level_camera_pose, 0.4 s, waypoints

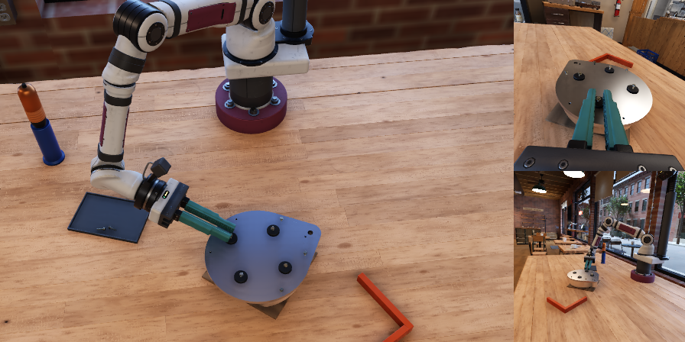R -55 872 583, 90 28 -34, -34 -4 -94, 11. Camera 954, 0 77 64, 100 0 0
R486718396590528466466496406011

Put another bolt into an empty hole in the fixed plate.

R483712397589536472480474405014
